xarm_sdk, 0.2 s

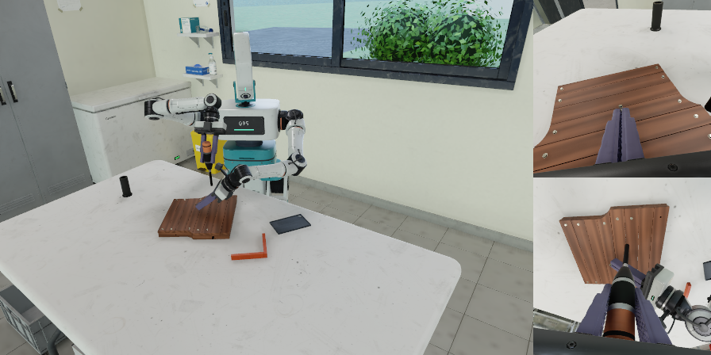R 467 -101 240, 53 -5 -85, 9 100 0, 36. L 554 -131 64, -2 -78 -62, -100 2 1, 2. Base. Camera 1914 384 875, -89 -14 -44, -14 99 -4
right.set_servo_cartesian([467.0, -100.8, 240.4, 180.0, 31.9, 175.0])
right.set_gripper_position(240)
left.set_servo_cartesian([554.2, -131.0, 63.7, 178.8, -51.7, -90.0])
left.set_gripper_position(12)
base.move(0.0, 0.0, 0.0)

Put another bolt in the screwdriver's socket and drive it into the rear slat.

right.set_servo_cartesian([503.4, -106.2, 274.4, 179.9, 32.4, 185.5])
right.set_gripper_position(0)
left.set_servo_cartesian([547.8, -125.5, 85.6, 177.5, -57.9, -92.0])
left.set_gripper_position(0)
